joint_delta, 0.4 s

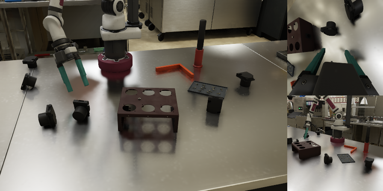R joints 49 33 126 59 39 -90, 319 -180 71, 47 25 -85, -40 -79 -45, 67. Camera 1201 -133 531, -84 19 -51, 22 98 1

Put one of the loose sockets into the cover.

R553575467502651587500
